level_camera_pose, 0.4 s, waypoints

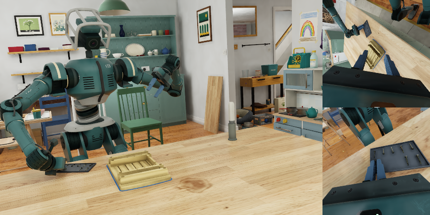R -470 429 1198, 8 50 86, 100 0 -9, 6. L -56 157 1470, -56 71 -43, 57 70 43, 48. Base. Camera 447, -1 16 99, 100 8 0
R383607550508550586600500491006 L486539617444571457557570543048 B500500500

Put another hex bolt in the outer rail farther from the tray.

R383603549508550586600500491000
